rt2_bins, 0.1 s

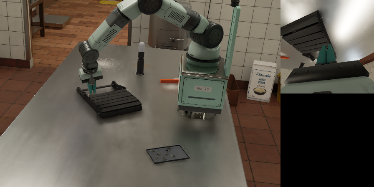R 494 123 113, 1 -35 -94, 88 44 -16, 6. Camera 143 1740 874, 7 -90 -42, -99 -11 6

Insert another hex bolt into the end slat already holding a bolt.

0 133 117 121 131 120 109 242
